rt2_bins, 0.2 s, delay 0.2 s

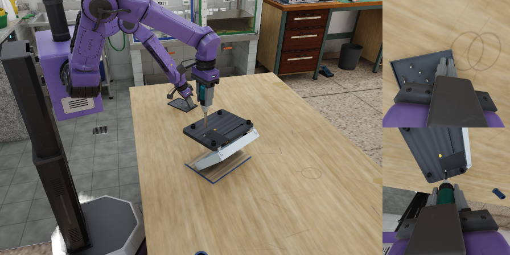R 450 -370 324, -1 0 -100, 17 -98 0, 36. L 629 128 20, 40 2 -92, 4 -100 0, 6. Base. Camera 7 -1210 827, 35 76 -55, 90 -43 -1

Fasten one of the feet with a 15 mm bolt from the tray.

0 128 128 128 128 128 128 185 129 128 128 127 150 128 234 128 128 128
